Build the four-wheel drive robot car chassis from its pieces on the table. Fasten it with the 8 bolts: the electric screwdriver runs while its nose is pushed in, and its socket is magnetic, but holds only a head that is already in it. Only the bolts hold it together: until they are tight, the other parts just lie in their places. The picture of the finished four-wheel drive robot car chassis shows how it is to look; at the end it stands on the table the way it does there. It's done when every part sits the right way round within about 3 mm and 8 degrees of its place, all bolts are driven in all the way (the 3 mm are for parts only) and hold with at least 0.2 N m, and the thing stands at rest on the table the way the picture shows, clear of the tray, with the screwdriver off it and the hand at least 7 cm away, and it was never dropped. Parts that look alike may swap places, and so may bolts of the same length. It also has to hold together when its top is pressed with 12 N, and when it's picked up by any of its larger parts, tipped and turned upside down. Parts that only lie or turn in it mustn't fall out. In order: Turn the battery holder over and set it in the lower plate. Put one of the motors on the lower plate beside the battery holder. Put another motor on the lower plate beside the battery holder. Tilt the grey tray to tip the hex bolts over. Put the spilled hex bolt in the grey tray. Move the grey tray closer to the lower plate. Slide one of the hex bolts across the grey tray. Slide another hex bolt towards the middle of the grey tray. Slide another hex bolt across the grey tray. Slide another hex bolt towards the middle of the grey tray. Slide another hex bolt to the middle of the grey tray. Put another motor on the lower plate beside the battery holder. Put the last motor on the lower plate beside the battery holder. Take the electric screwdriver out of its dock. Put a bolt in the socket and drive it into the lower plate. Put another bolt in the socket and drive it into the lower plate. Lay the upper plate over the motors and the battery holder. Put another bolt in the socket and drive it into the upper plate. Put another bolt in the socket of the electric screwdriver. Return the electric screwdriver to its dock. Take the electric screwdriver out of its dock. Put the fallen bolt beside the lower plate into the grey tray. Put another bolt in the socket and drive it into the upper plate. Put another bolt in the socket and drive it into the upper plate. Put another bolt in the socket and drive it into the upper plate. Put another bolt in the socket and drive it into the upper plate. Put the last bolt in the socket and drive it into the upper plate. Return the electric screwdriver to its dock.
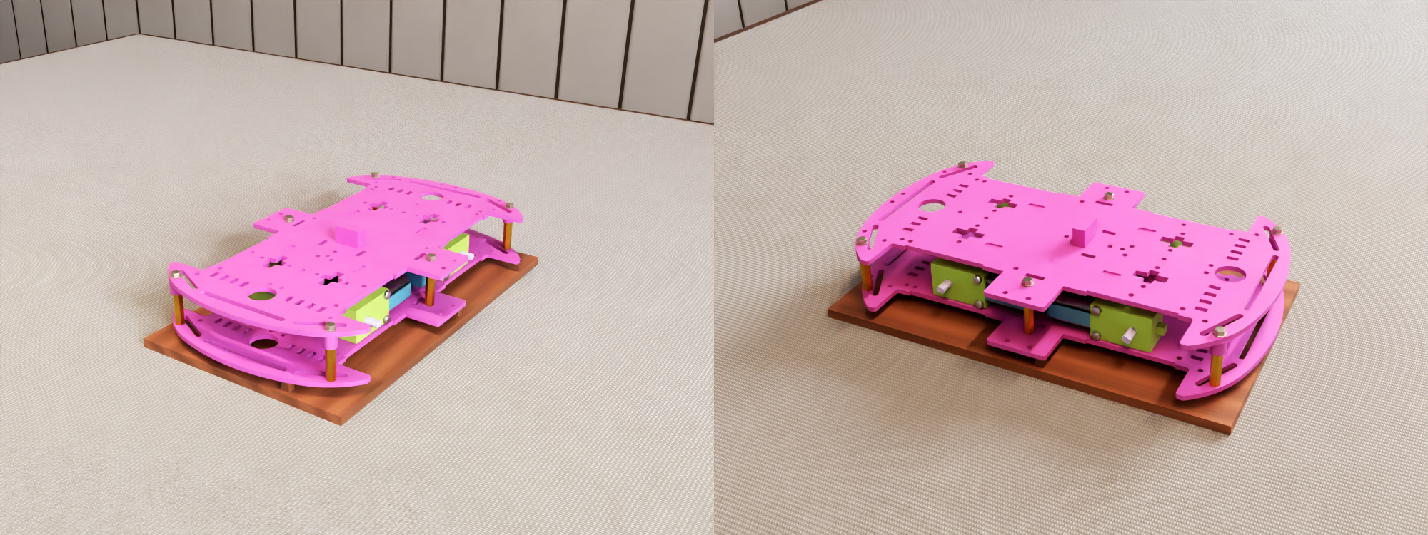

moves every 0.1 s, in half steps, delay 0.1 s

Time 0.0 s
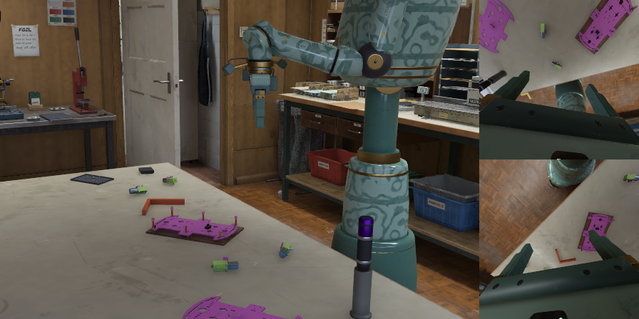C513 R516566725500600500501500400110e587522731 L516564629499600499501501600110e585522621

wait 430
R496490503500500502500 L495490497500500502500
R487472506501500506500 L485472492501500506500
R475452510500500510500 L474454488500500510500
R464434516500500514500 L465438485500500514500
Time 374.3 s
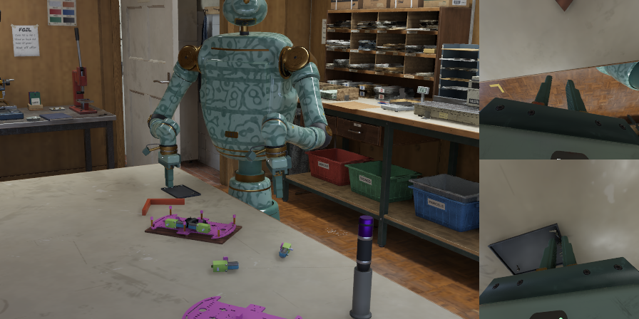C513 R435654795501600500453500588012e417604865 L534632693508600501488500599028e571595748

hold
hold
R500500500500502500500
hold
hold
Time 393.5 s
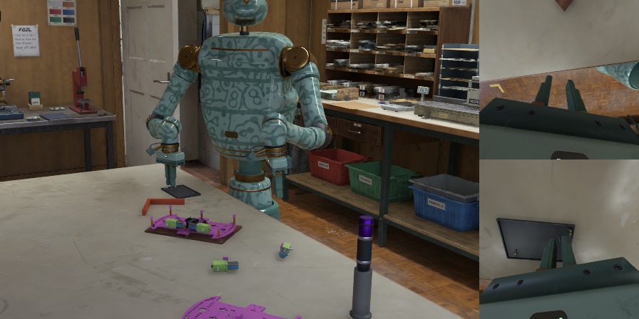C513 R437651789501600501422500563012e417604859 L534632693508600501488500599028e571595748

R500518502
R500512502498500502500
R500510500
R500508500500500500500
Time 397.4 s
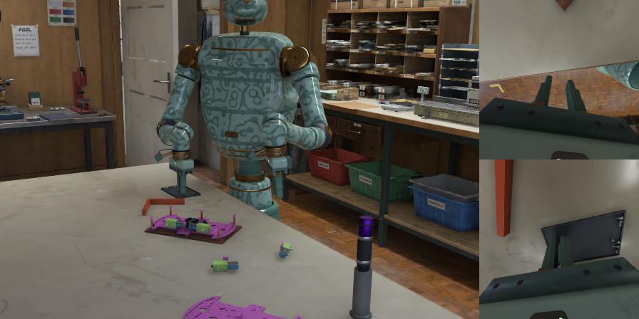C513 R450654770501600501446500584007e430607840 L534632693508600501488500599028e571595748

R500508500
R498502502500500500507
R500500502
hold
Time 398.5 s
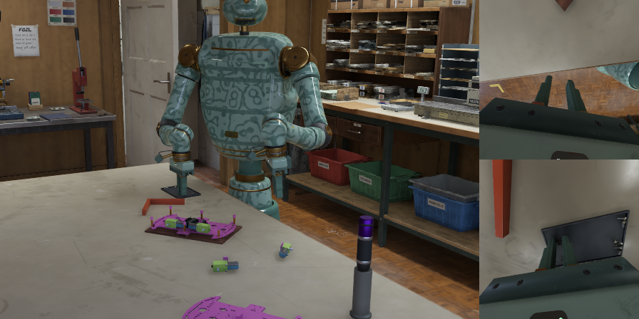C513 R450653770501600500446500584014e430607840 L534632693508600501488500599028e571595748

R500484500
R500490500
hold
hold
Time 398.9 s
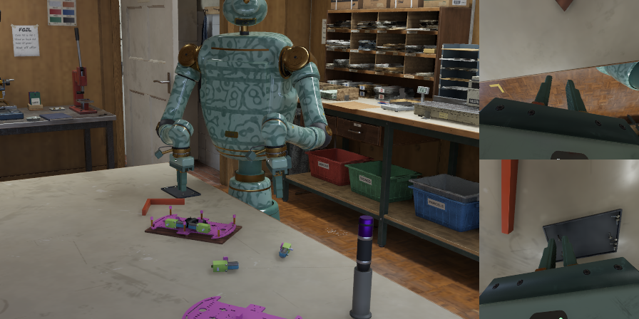C513 R450650770501600501446500584014e430607839 L534632693508600501488500599028e571595748

R500500502
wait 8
R499500504500498500500
R491498520500492500500e495504521
R484496539500484500503
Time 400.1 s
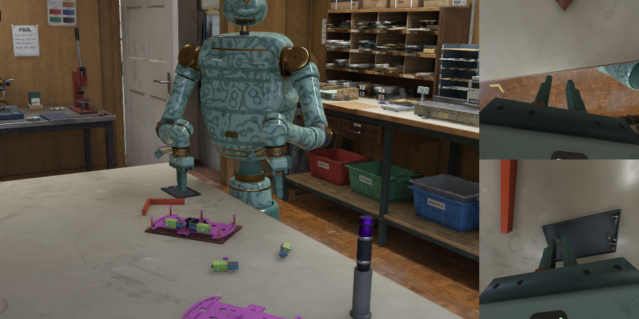C513 R449650772501600501443500582014e429607841 L534632693508600501488500599028e571595748

R477492558500476500500
R472492571500470500495
R471494573500470500500
R472496567500472500500
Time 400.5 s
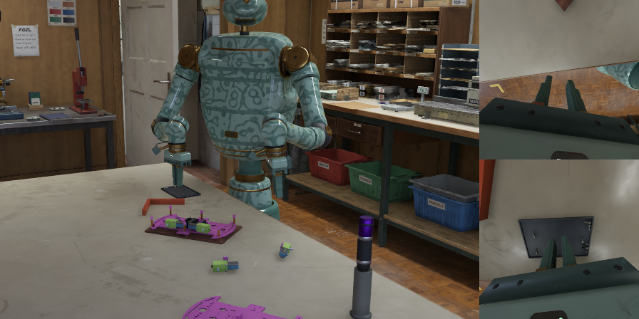C513 R443649786501600500427500569012e421606855 L534632693508600501488500599028e571595748

R477498550500480500500
R485498533502488500500
R494498515502494500500
hold
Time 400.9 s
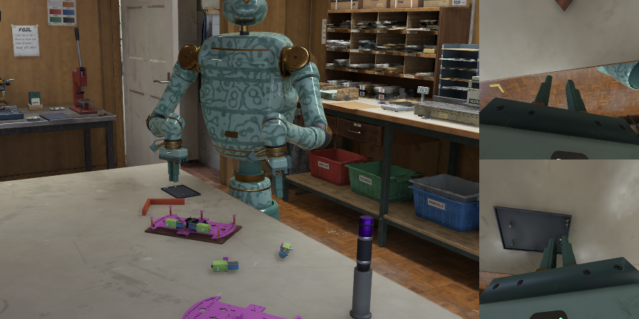C513 R440648794500600500420500560012e416603863 L534632693508600501488500599028e571595748

hold
R500500500
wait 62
R500502502500510500500e511506504
R500508502500528500500
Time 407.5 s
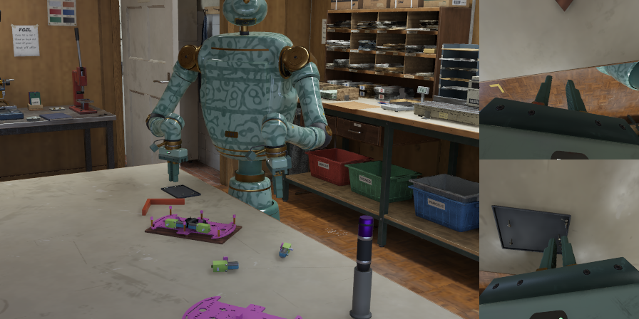C513 R440648794501600501422500563012e417604863 L534632693508600501488500599028e571595748

R500514502500536502500
R500520502500534502500
R500522500500524500500
R500518500
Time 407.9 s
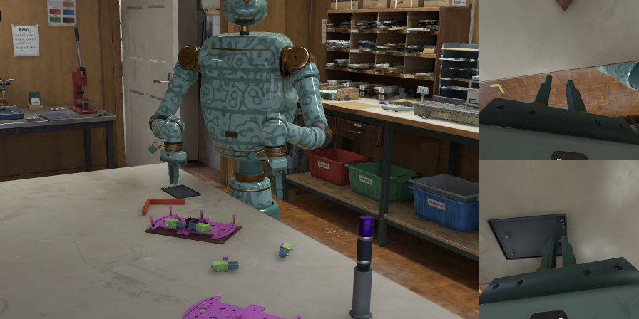C513 R440652794500600501438500579012e420605864 L534632693508600501488500599028e571595748

R500512502
hold
hold
hold
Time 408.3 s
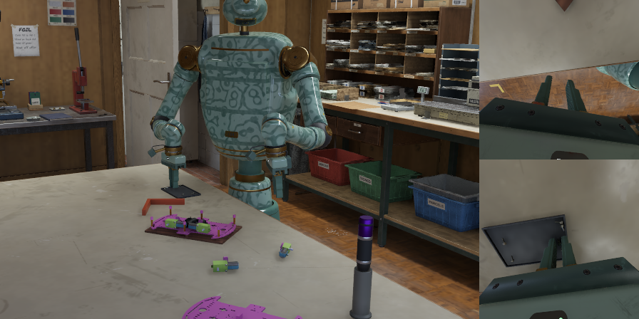C513 R439654794500600501440500580012e420605864 L534632693508600501488500599028e571595748

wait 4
R502500500
R509500491
R515500479
R518502473
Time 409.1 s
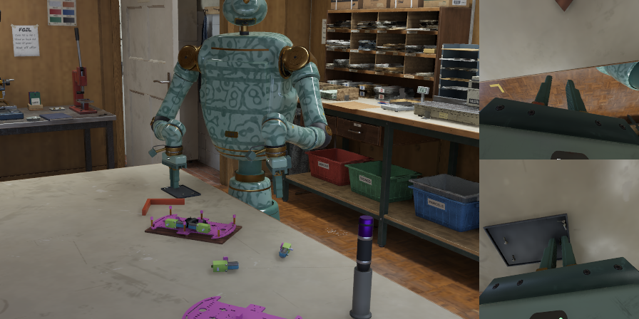C513 R442654791500600501440500580012e422606862 L534632693508600501488500599028e571595748

R518500473
R517498477
R517498479
R519498479e521508479
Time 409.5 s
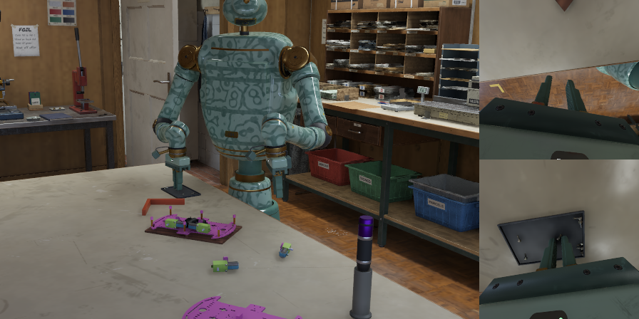C513 R445654787500600501440500580012e424607856 L534632693508600501488500599028e571595748

R519500477
R519500477
R519498477
R517496477
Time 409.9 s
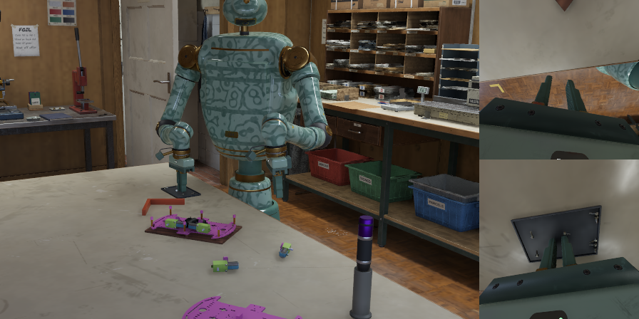C513 R449654782500600501440499580012e428608851 L534632693508600501488500599028e571595748

R513496480
R506498489
R502496498
R500488502
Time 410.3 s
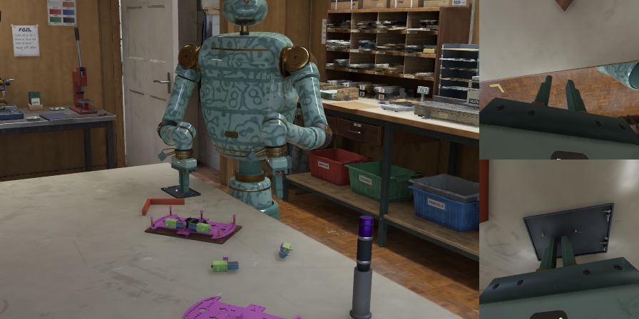C513 R451653779500600501440500580012e430609848 L534632693508600501488500599028e571595748

R498480502
R500480502
R500484500
R500490500
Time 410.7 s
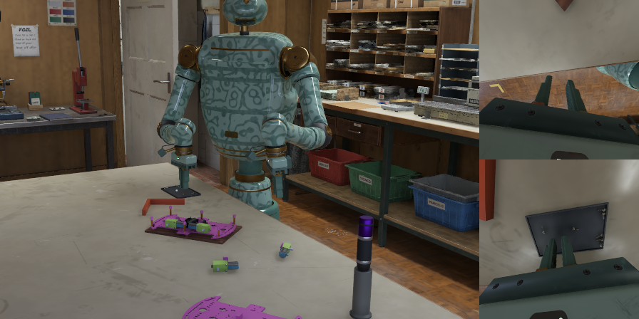C513 R451650779500600501440500580012e429608847 L534632693508600501488500599028e571595748

hold
hold
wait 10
R496500511500510500500
R486498526500528500500
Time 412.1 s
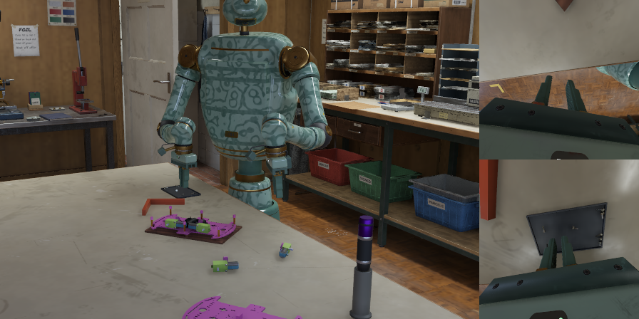C513 R450650780500600501442500582012e429608848 L534632693508600501488500599028e571595748

R476496540500544500500e503506546
R471494549500552500500
R468494553500554500500
R468496553500554500500
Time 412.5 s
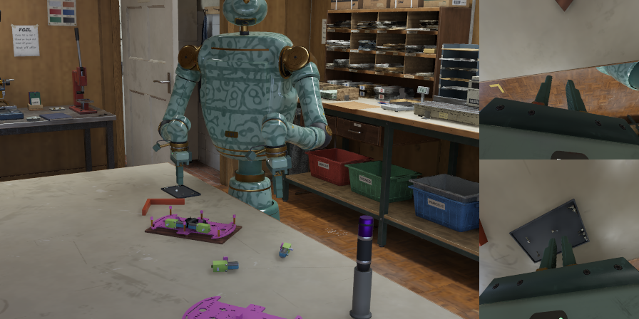C513 R444648790501600500476500597012e429609860 L534632693508600501488500599028e571594748

R471496549500550500500
R477496538500538502500e506500540
R486498524502524502500
R493498509502510500500
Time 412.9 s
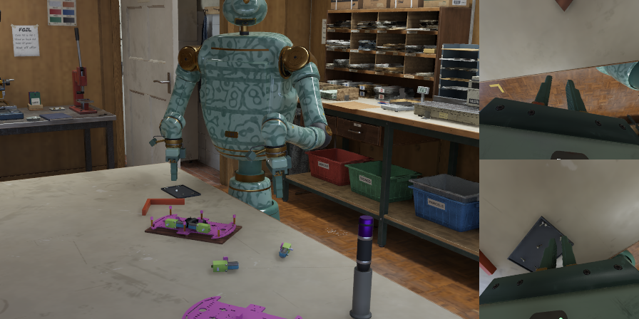C513 R439648799501600500507500600012e429609869 L534632693508600501488500599028e571595748

hold
R500500500
hold
hold
hold
